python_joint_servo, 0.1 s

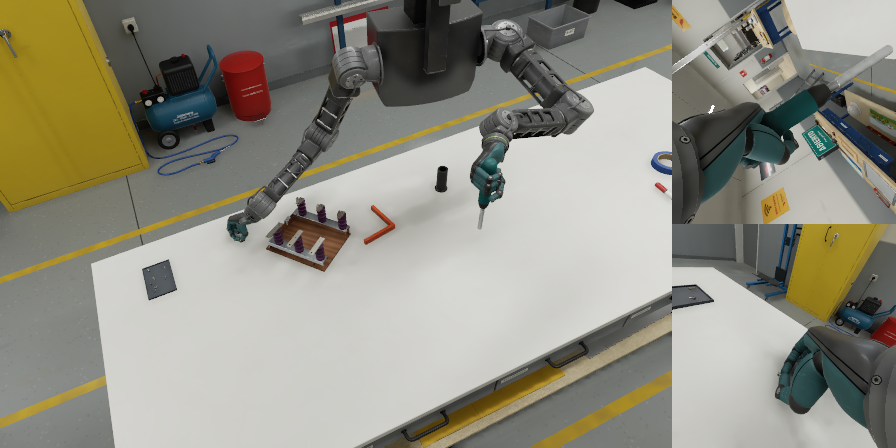R joints -21 15 46 87 -16 -74 113, 144 -738 -5, 20 -27 -94, -80 -60 0, 0, tips 18 38 106, 19 51 108, 7 44 67, -10 41 60. L joints 68 22 -63 100 12 -49 -35, 680 -35 509, 99 14 -10, -14 99 7, 0, tips 36 -62 103, 20 -35 71, 5 -34 71, -9 -31 65. Torso joints 425. Base. Camera 1471 -523 1340, -69 8 -71, 20 98 -8
right.servo_j([-0.370, 0.266, 0.806, 1.525, -0.275, -1.292, 1.967])
right.gripper.move(0.000)
right.move_thumb(0.018, 0.038, 0.106)
right.move_index(0.019, 0.051, 0.108)
right.move_middle(0.007, 0.044, 0.067)
right.move_ring(-0.010, 0.041, 0.060)
left.servo_j([1.190, 0.377, -1.099, 1.742, 0.211, -0.854, -0.619])
left.gripper.move(0.000)
left.move_thumb(0.036, -0.062, 0.103)
left.move_index(0.020, -0.035, 0.071)
left.move_middle(0.005, -0.034, 0.071)
left.move_ring(-0.009, -0.031, 0.065)
torso.move(0.425)
base.move(0.000, 0.000, 0.000)

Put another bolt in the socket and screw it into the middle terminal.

right.servo_j([-0.371, 0.265, 0.807, 1.533, -0.274, -1.298, 1.966])
right.move_thumb(0.018, 0.041, 0.105)
right.move_index(0.020, 0.048, 0.106)
right.move_middle(0.007, 0.044, 0.066)
right.move_ring(-0.010, 0.041, 0.059)
left.servo_j([1.193, 0.377, -1.098, 1.740, 0.220, -0.855, -0.620])
left.move_thumb(0.035, -0.064, 0.102)
left.move_index(0.021, -0.044, 0.056)
left.move_middle(0.005, -0.044, 0.056)
left.move_ring(-0.010, -0.042, 0.055)
